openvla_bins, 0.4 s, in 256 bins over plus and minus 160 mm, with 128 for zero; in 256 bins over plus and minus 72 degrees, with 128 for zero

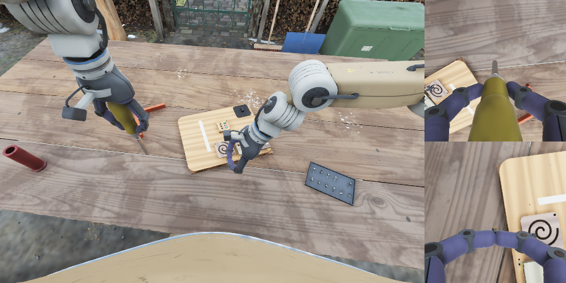R 49 60 553, -43 52 74, -9 -84 54, 0, tips 0 -7 129, 0 6 130. L -185 -34 404, -1 54 84, -98 -17 9, 22, tips 0 19 146, 0 -19 146. Base. Head 0 57. Camera 581, 0 -54 -84

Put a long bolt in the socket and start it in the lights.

98 128 125 128 118 143 0 128 128 128 128 128 128 128 127 127 128 128 128 14 128 128 128 128 128 128 128 128 128 128 128
